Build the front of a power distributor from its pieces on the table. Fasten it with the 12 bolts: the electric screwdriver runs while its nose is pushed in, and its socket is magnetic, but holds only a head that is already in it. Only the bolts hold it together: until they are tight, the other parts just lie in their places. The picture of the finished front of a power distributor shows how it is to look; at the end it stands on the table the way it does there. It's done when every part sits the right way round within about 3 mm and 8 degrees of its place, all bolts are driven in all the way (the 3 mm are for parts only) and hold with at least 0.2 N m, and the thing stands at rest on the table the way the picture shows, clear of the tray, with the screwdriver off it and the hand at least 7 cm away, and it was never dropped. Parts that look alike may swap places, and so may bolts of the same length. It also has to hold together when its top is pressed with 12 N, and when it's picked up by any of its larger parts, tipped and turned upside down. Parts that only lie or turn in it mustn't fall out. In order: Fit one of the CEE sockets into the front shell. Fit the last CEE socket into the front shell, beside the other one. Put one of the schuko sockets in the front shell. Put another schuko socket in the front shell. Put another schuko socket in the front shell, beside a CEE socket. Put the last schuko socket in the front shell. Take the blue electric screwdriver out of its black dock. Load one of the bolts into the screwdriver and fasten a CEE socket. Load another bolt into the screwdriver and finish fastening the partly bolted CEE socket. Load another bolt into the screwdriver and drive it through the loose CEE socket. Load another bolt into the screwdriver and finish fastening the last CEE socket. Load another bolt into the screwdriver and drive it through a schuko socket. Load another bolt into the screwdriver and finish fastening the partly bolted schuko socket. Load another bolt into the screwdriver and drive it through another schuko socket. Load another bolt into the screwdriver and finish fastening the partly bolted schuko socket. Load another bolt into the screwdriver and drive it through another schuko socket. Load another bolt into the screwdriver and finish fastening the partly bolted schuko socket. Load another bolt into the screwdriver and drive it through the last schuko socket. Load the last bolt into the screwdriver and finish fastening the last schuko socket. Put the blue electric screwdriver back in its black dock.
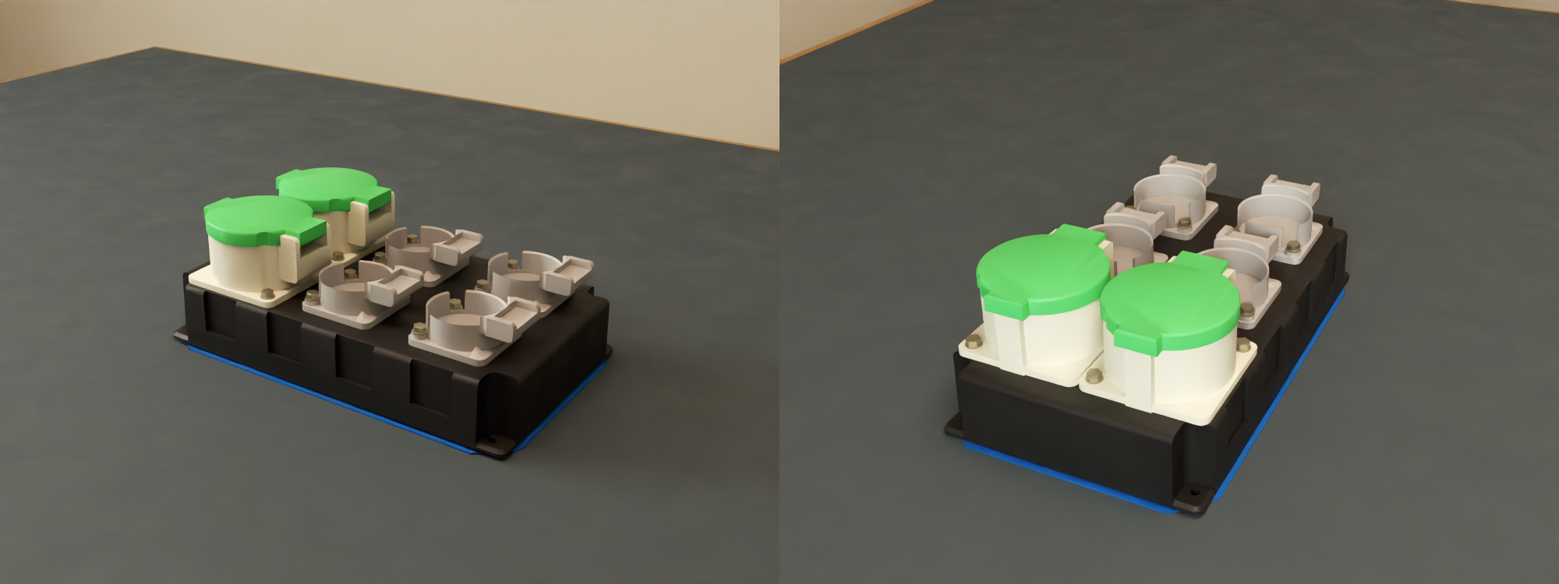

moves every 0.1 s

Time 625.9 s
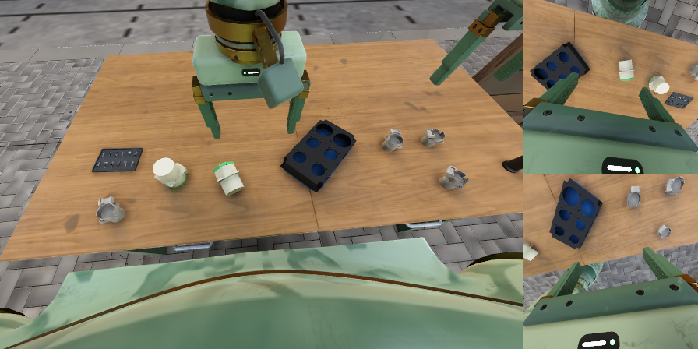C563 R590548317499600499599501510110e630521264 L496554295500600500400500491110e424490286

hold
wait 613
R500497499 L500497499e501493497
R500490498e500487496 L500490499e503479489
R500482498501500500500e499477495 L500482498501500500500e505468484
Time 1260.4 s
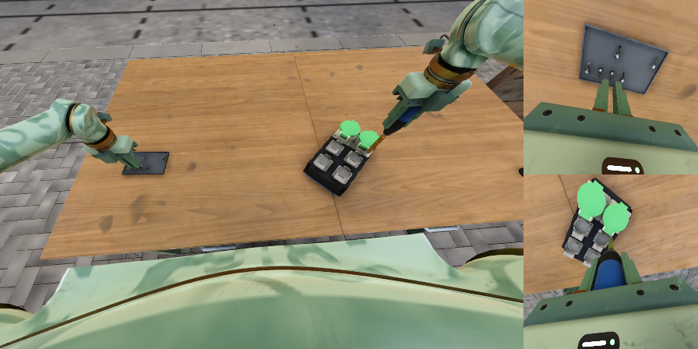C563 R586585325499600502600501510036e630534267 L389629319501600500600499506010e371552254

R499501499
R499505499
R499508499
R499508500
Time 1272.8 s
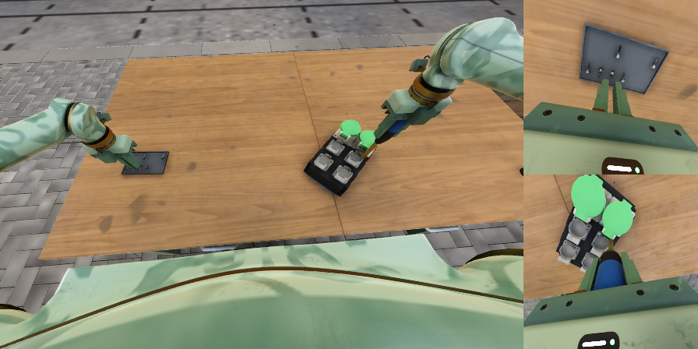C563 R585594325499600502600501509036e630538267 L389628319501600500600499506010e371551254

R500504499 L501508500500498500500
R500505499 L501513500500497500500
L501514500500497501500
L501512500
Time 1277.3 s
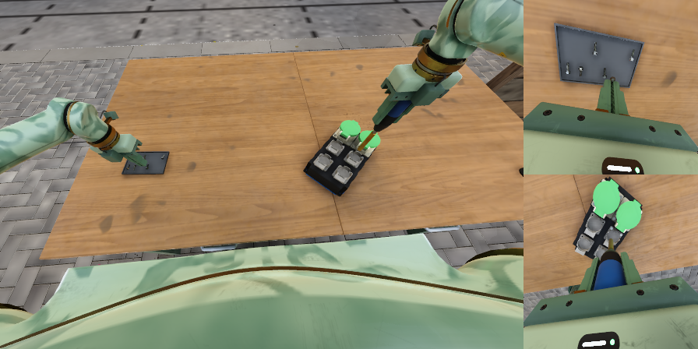C563 R575580325498600502600502509036e627535272 L399626320515599504599485493003e370552253

R453490502 L542490504507519482500
R450493502 L545492503509520482500
R449492502 L546490505511519481500
R450492503 L547491505513518481500
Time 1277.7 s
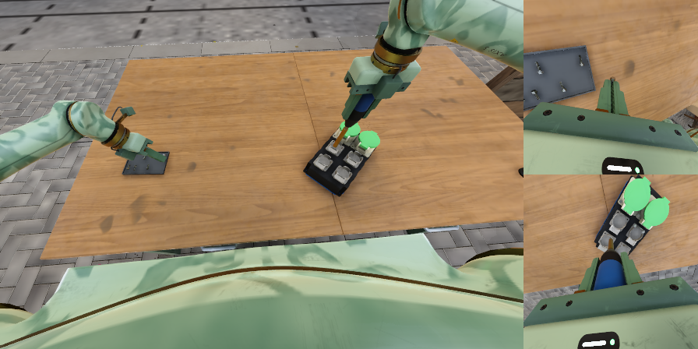C563 R556578326499600501600501509036e617533286 L415623322538592508588466467003e371554252

R451493504 L547491504515518482500
R452492504 L545492503515517482500
R451491503e462495527 L545493503516517482500
R449491501 L546492504517516482500
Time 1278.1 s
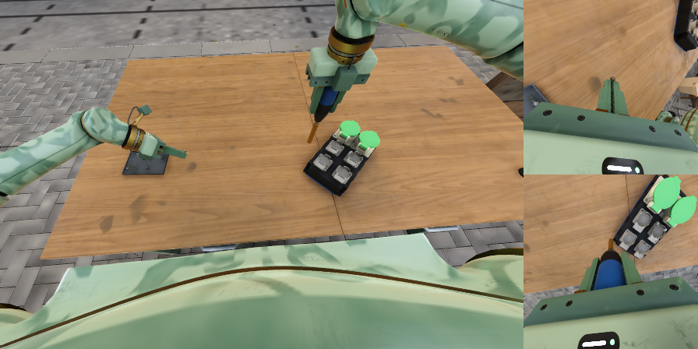C563 R533575328499600501600501509036e601530299 L436620324565575513563457435003e373560253

R448493500 L546490505517515482500
R449493500 L544489504518515482500
R450492501 L543489503519514482500
R450493502e453495514 L543490502520513482500
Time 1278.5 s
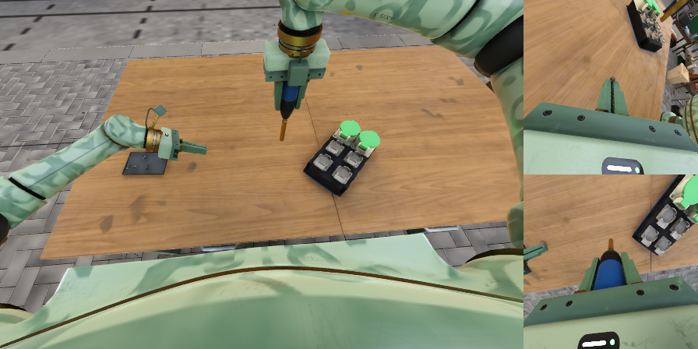C563 R512572328499600501600501509036e583526307 L455616327585552514536464414003e379569254

R450493503 L543491501520512482500
R450493504 L542491501520510482500
R451492504 L541491502521509483500
R456496503 L537493502519507485500
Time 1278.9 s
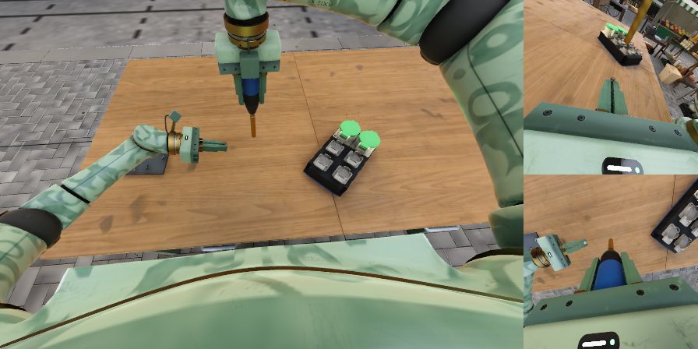C563 R491570329499600501600501509036e563523310 L472613328596525511515485402003e390581256

R462501503e461504499 L533494503517506487500
R475504502 L523495502513504490500
R488504500 L514496501508502494500
R496502500 L507498499504501497500
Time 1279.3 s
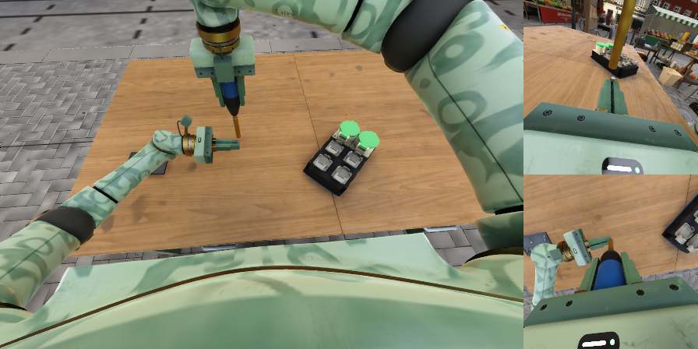C563 R482573330499600502600501509036e551526310 L481612330599511509509500400003e400588259

hold
L500500499
hold
R501499499
hold
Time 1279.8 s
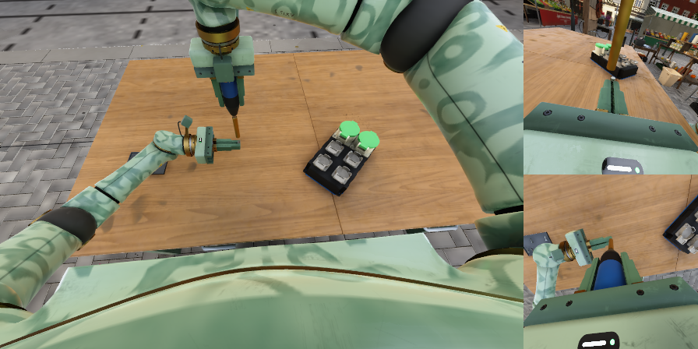C563 R482573331498600502600501510036e551526310 L481612329599510509509500400003e400588259

hold
R500498500500500499500
hold
hold
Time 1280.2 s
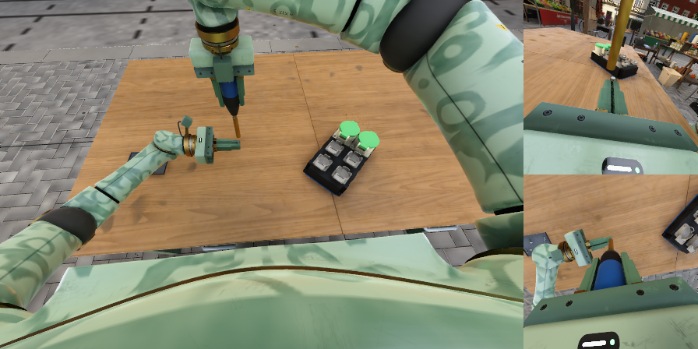C563 R482573331499600502600501509036e550526310 L481612329599510509509500400003e400588259

hold
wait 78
R500500498
R500503496
R500505495
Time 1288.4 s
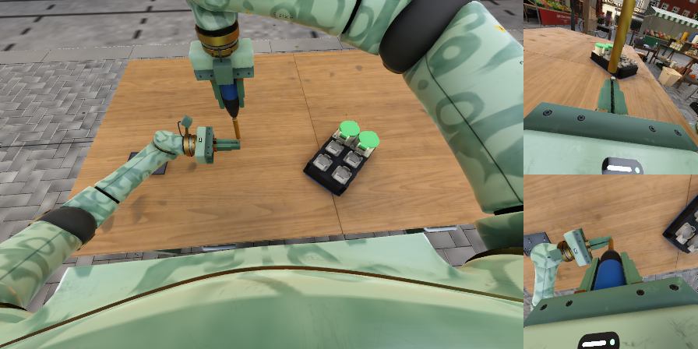C563 R481574330499600502600501509036e550526310 L481612329599510509509500400003e400588259

R500506496
R500506497
R500506498
R500505499
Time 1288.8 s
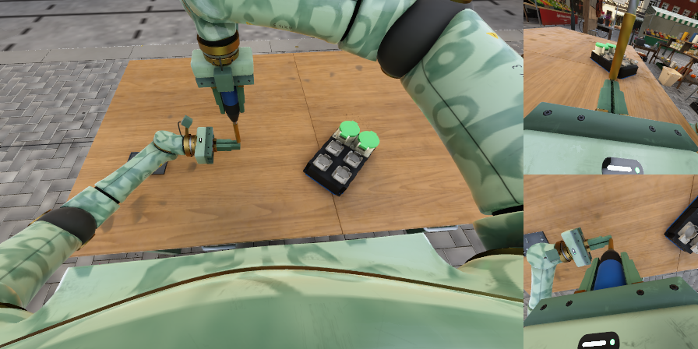C563 R481577329499600502600501510036e551528310 L481612329599511509509500400003e400588259

R500505499
R500506498
R500506498
R500506498
